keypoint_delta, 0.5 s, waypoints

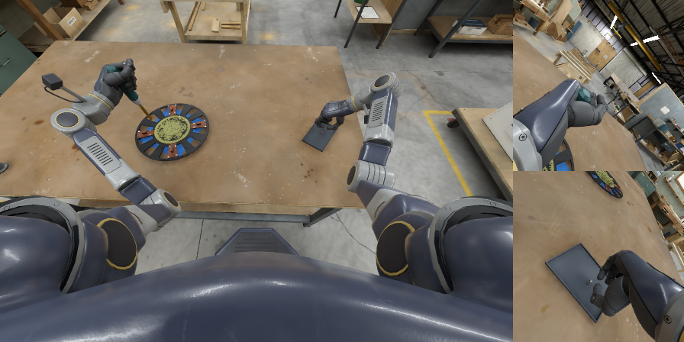R 288 567 478, 0 100 0, -96 0 28, 1, tips 17 35 107, 18 59 108, 6 43 74, -10 40 66, -21 39 60. L -350 330 503, 86 5 51, 50 12 -86, 0, tips 35 -65 102, 20 -41 65, 6 -40 66, -10 -34 61, -23 -32 58. Base. Head 0 64. Camera 1350, 0 90 44, 100 0 0

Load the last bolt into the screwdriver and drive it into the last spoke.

R500519484504500498495500500t501499499i500500500m500500500r500500500l501501499 L500499500500501500500501500t500498499i501495490m499494490r499489494l501492492 B500500500 E499500
